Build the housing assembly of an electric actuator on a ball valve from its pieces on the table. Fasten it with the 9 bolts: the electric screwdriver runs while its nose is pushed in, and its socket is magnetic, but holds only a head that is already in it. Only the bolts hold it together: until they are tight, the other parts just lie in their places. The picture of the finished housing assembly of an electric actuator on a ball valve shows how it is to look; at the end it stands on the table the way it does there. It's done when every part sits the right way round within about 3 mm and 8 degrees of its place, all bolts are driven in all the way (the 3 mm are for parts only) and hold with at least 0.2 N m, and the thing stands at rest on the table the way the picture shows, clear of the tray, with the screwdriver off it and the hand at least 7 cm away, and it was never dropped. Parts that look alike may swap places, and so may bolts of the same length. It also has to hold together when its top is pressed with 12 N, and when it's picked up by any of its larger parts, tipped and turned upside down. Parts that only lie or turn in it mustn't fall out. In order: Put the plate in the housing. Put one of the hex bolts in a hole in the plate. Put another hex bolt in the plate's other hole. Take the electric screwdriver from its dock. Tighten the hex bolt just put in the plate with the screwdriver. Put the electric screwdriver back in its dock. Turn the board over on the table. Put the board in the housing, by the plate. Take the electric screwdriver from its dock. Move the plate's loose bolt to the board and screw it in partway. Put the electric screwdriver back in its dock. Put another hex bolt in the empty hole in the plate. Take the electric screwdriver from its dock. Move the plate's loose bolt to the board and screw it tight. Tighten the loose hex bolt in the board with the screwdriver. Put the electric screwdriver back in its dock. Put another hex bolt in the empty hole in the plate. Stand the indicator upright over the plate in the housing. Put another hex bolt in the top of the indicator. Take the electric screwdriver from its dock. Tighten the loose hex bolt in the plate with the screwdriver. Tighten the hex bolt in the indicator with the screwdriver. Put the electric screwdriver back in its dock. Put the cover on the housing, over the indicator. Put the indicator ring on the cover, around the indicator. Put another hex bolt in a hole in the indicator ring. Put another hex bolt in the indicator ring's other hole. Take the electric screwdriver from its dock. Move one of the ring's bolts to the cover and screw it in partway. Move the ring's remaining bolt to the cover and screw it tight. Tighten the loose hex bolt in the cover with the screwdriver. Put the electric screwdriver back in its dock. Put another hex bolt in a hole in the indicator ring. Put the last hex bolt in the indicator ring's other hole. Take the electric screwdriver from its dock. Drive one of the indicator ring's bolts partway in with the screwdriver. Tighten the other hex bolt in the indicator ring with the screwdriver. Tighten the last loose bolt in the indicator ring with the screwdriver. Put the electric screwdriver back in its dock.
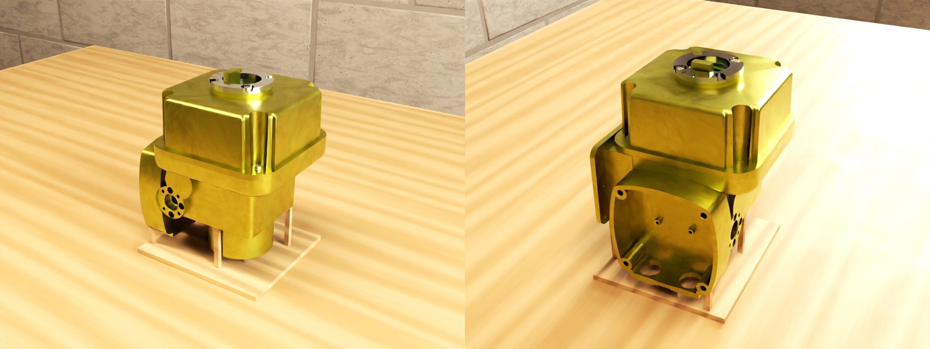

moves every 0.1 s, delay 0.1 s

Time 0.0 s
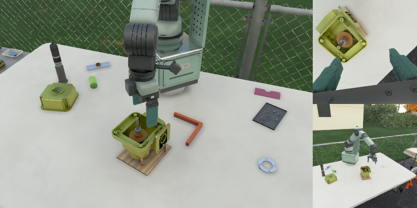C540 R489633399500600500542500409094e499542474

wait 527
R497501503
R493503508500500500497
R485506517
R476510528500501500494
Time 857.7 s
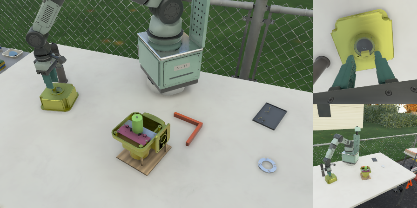C540 R383679499500600500485500401039e436559507

hold
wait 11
R500501500
R501504499
R501507498
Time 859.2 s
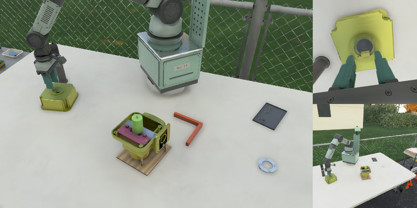C540 R383680499500600500485500401039e436559507

R501512499500499501500
R500514500
R501511500
R500506500
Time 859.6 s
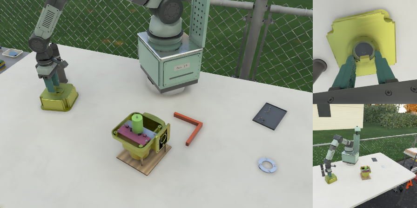C540 R383684499500600500486500401039e435562506

R499503500
R499502500
hold
hold
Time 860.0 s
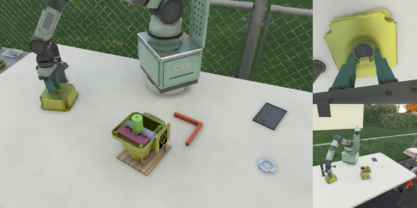C540 R383686499499600500486500401039e434563506

hold
hold
hold
R500500500500500500461
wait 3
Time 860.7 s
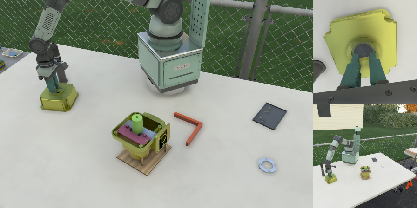C540 R383686499499600500486500401018e434563506

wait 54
R500499500
R500496499
R500491499
R500485500
R500483501
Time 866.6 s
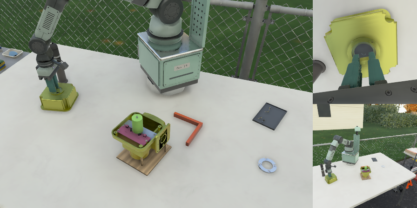C540 R383685499499600500486500401018e434563506

R500486500
R500491500500500499500
hold
hold
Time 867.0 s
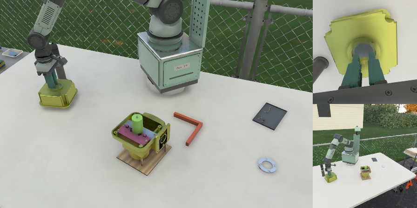C540 R383680499500600500486500401018e436559506

hold
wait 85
R500497500
R500491500
R501483499500499500500
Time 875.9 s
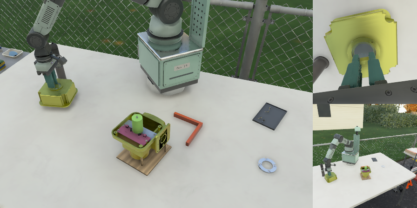C540 R383679499500600500486500401018e436559506

R504473496500495500500
R507464493500489500500e518477500
R509457491500484500500
R511455491500482499500
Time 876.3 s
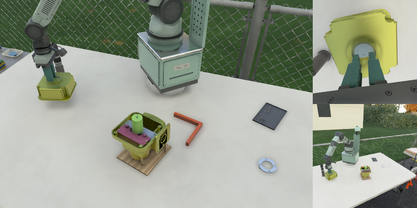C540 R385668497500600500497500400018e441553507

R512454491500481499500
R512454491500481500500
R513452490500481500500
R515452490500481500500
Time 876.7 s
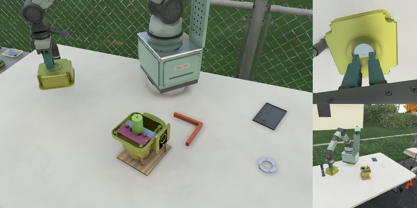C540 R390649493500600500525500403018e451541509

R515455490499481500500
R514460489499480500500
R515466488500480499500
R517471487500480499500
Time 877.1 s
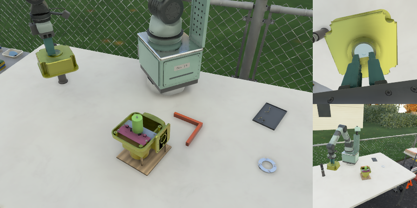C540 R396631489500600499551500414018e461532514

R519478486500481500500
R520484485500481500500
R522491483500481500500
R522495484500481500500
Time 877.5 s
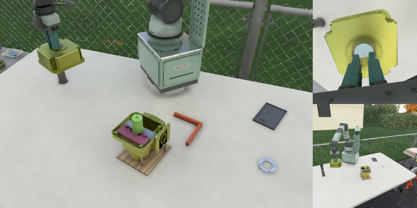C540 R404623483500600500573500432018e468527516

R523497482500481500500
R522497483500481500500
R523498482500481499500
R523498483500481499500
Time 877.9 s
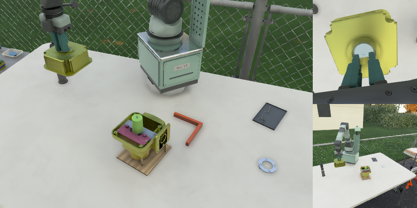C540 R413623475500600500589500455018e472525516

R523498482500481500500
R523499483500480500500
R523499482501480500500
R522499482501481500500
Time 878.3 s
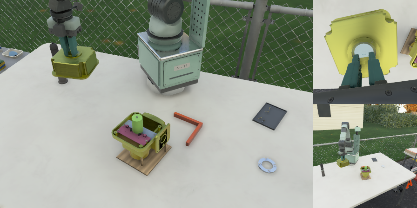C540 R423623468500600500598499482018e476524515

R523498482500481500500
R523498484500481500500
R522497484500481500500
R522498484500480500500
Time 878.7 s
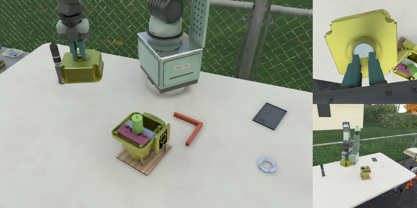C540 R432623461500600500599500510018e478523514

R520499485500480500500
R519499485500481500500
R518499485500481500500
R518498486500481500500
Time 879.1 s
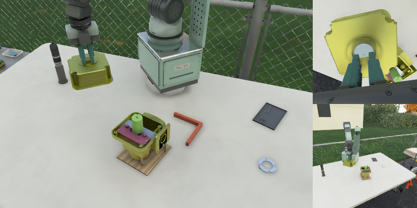C540 R441623454500600500593500538018e480523513

R516498487500481500500
R516498488500480500500
R515499488500481500500
R516499488500481500500
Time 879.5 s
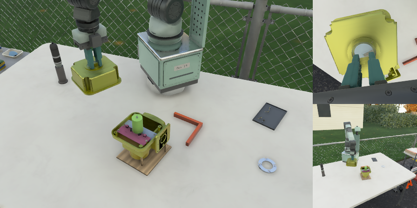C540 R448623448500600500578500563018e480523512

R516498488501481500500
R516498489500481500500
R516498489500481500500
R516499489500481500500
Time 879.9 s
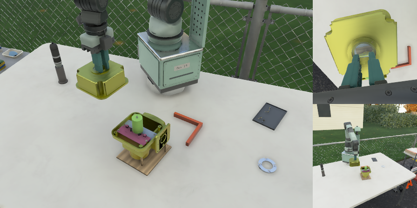C540 R454623443500600500557500582018e481524510

R516499487500480500500
R515499487500481500500
R516498487500481500500
R516498488500481500500
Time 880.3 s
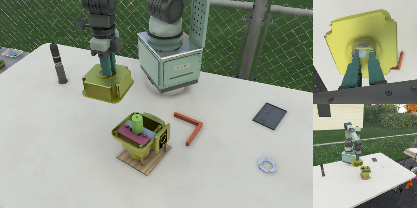C540 R461623438500600500532500595018e480525507

R516498488500480500500
R515498488500480500500
R515498489500481500500
R516498489500481500500
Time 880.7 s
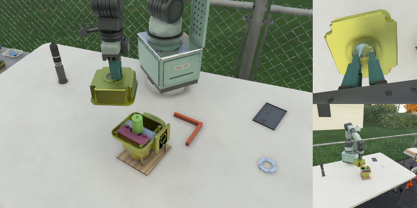C540 R467623433500600501504499600018e480526505

R516498488499481500500
R516498488499481500500
R515498488500481500500
R515499489500481501500
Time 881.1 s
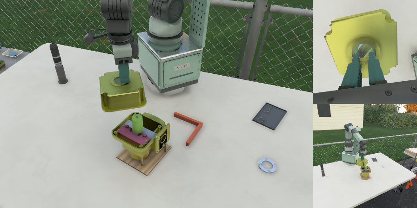C540 R474623428501600500476500597018e479528502

R514500489500481500500
R514502490500481500500
R511506491500481500500
R509508493499481500500e499505491
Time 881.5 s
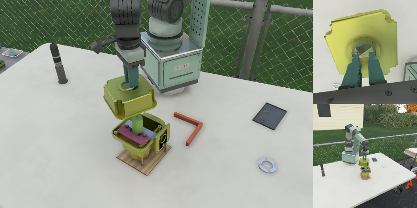C540 R480624424500600501449500586018e478530498

R507511494500481500500
R507514495500481500500
R505517496500482500500
R504520497500484500500
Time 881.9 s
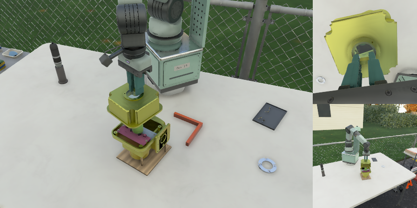C540 R483630421500600501427500569018e476533494

R503526498500490500500
R501531499500496500500
R501531501
R501528501
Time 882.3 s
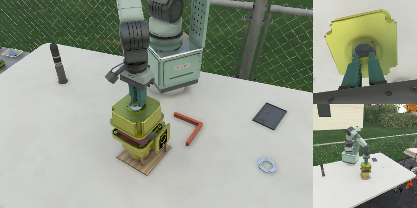C540 R484642420500600501419500559018e473538489

R500519500
R500512500
R500504500
R500500500
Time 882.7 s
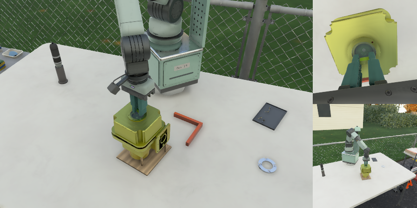C540 R484650421500600501419500559018e472542485

hold
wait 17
R500499500499499500500
R500500500499499501500
R499500500
